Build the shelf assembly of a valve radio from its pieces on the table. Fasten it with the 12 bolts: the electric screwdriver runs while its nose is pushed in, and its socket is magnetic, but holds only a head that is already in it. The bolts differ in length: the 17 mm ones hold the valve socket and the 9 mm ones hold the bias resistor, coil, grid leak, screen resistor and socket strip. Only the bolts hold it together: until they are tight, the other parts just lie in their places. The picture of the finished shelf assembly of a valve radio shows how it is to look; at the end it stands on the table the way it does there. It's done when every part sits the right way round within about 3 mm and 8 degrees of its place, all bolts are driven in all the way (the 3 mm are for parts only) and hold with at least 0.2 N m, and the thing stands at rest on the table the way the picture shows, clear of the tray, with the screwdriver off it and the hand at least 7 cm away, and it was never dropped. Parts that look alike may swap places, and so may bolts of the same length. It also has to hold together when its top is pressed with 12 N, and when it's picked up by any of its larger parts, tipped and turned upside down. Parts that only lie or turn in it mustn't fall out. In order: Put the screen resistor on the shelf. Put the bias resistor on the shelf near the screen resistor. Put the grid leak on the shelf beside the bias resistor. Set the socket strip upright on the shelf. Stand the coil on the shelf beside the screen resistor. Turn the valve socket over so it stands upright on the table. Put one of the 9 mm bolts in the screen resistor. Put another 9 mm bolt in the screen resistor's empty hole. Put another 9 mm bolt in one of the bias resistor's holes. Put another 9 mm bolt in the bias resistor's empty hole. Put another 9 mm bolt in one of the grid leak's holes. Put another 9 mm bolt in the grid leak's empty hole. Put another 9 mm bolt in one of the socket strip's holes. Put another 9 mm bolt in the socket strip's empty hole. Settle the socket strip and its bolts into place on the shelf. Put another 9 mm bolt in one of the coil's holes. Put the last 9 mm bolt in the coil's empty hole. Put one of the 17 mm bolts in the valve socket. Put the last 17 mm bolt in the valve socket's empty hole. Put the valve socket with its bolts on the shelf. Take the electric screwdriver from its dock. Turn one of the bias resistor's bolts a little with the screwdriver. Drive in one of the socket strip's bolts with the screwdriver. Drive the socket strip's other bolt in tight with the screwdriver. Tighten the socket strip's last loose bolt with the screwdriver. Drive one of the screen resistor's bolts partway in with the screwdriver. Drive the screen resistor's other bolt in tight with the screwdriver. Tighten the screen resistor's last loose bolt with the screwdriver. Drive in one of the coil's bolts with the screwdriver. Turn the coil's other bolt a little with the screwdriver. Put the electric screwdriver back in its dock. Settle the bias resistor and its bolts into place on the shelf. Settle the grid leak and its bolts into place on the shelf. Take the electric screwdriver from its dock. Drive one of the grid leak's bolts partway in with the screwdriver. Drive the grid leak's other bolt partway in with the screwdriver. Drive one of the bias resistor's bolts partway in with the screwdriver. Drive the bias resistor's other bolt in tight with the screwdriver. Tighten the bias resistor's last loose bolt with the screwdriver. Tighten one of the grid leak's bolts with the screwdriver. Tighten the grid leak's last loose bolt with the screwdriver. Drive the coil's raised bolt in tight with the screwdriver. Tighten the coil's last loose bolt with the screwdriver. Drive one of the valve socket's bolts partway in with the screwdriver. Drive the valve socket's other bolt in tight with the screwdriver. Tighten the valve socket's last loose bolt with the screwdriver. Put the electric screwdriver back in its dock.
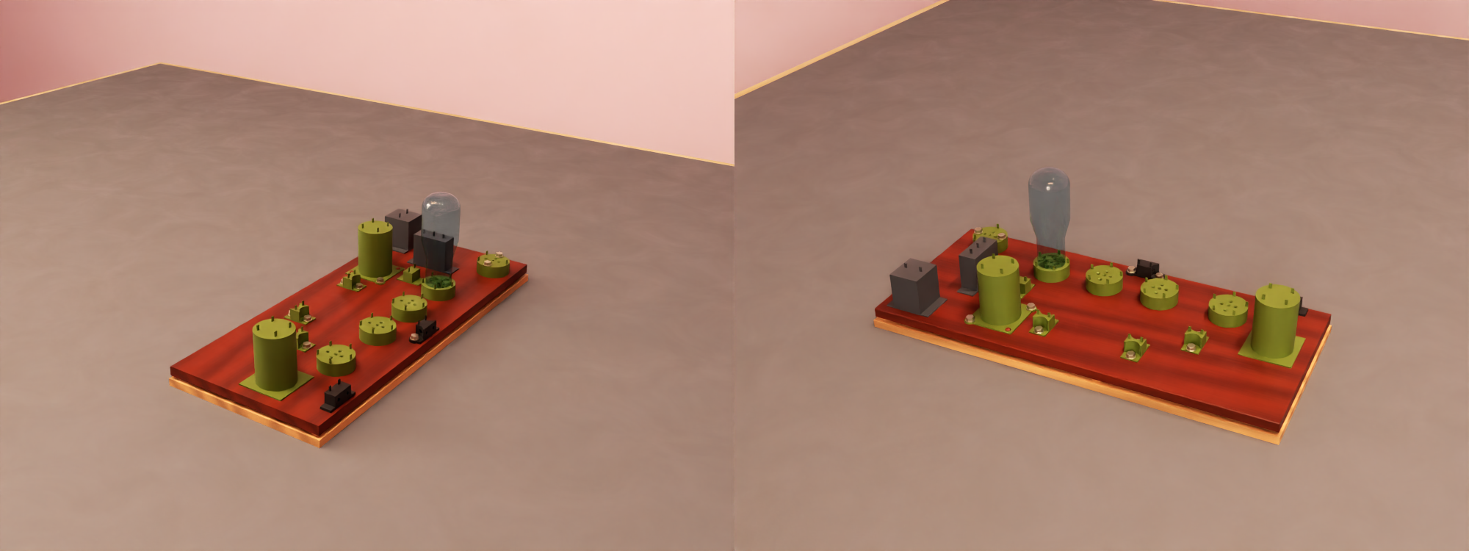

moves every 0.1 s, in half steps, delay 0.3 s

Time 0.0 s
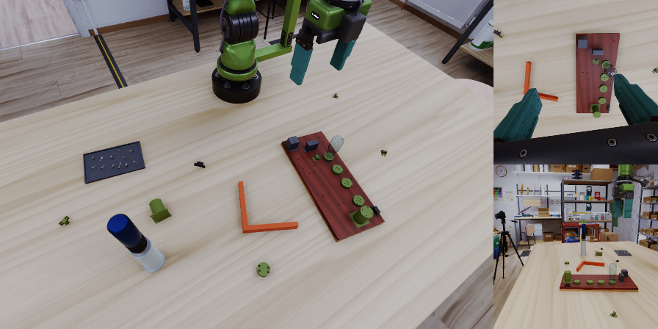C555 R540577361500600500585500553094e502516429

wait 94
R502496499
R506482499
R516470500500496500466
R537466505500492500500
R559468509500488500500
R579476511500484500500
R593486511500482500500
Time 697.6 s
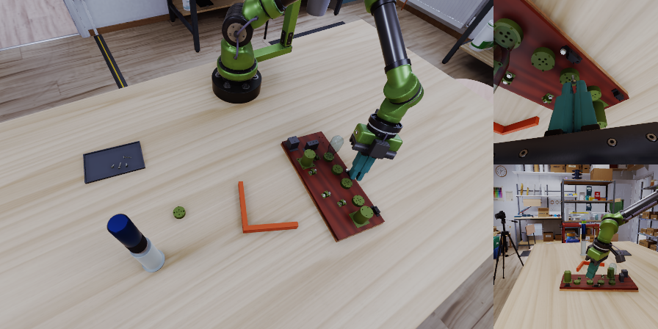C555 R579635339488594467598505479005e559545422

hold
hold
hold
hold
hold
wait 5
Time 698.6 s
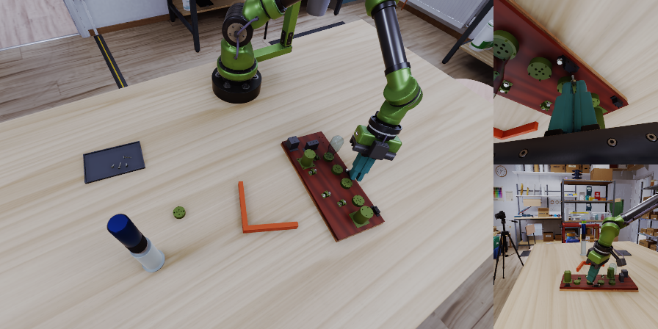C555 R580637340488594467597505478005e561547423

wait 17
R503502501
R505506502500498500500
R505508502500496500500
R503508501
R500508500
R500506500
R500504500
R500504500
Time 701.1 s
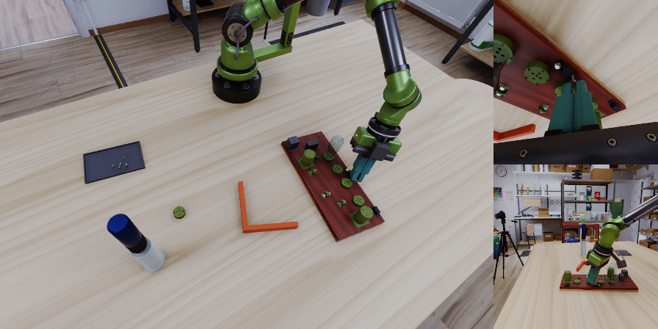C555 R581639340489594467598505480005e561548422

R500504500
hold
hold
hold
hold
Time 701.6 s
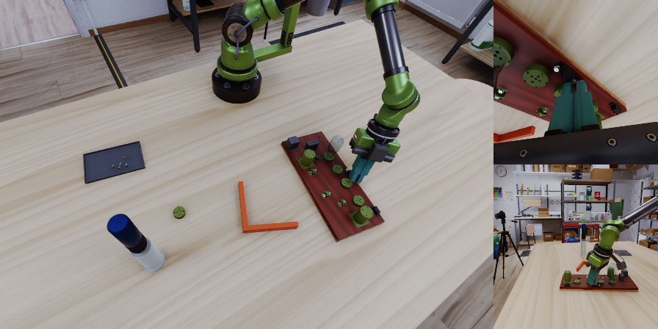C555 R581640340489594466598505480005e561548422

Re491490491
hold
hold
R500500500500500500505
hold
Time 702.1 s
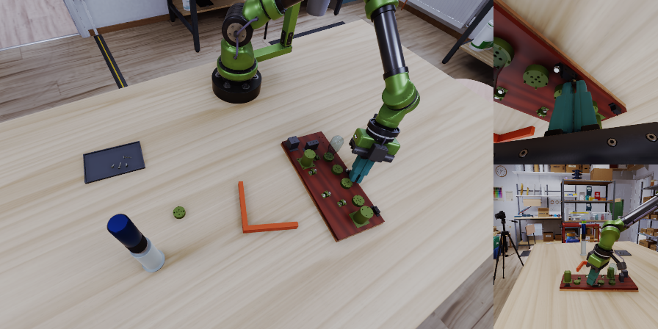C555 R581640340489594466598505480005e561548421

hold
hold
hold
R500498500
R500496500
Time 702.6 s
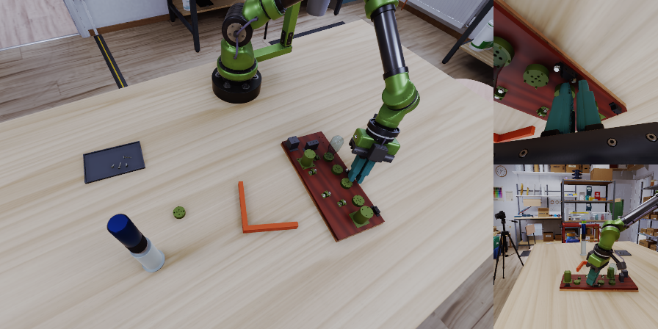C555 R581640340489593466598505480010e560547421

R500494500
R500494500
R500490500
R500488500
R500492500
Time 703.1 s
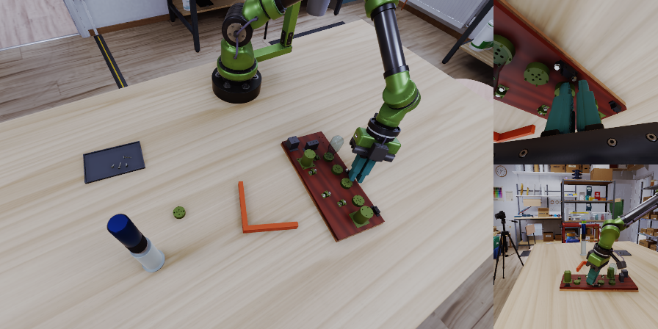C555 R581639340489593466598505480010e560547421

hold
hold
hold
Re489488488
hold
hold
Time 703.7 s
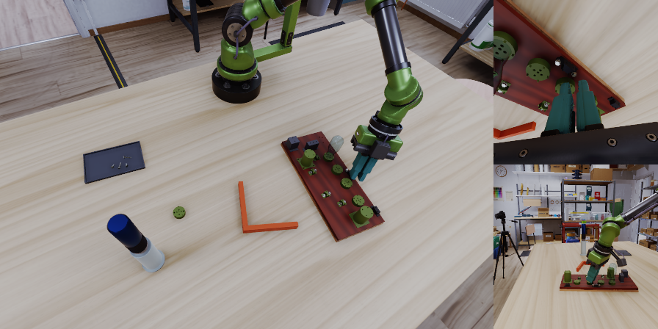C555 R581637340489593466598505480010e559546421

hold
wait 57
R500492500500496500500
R500482500502490499500
R502480504504480500500
R506484506506466499500
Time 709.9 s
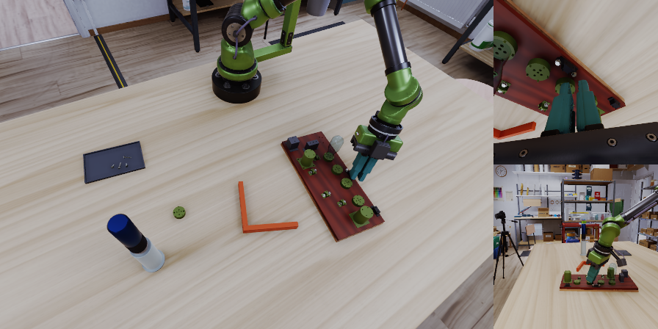C555 R581637340489593466598505480010e558544420

R507492505508452498500
R507496505509442500500
R507498508510438501500
R507500508510438501500
R505502509511438503500
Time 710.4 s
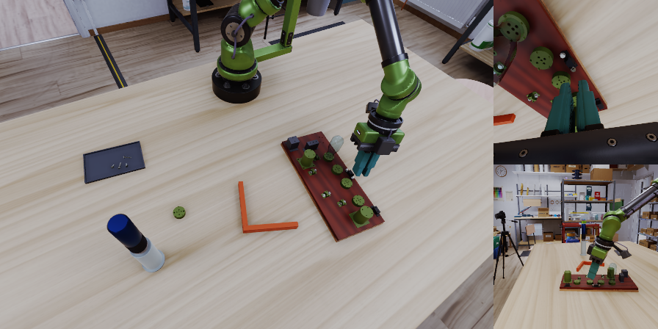C555 R582633341500595470599504511010e551538417

R506500511510438506500
R505500509509438504500
R504502507508438507516
R502500508507438508500
R503502510507438508500
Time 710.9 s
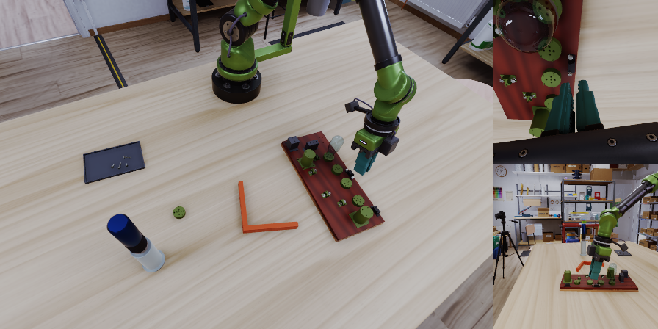C555 R584633343511598482576503565010e541534408

R502502508507438508500
R502504508505438509500
R499504507503438510500
R499506507501438511500
R498508505501442511500
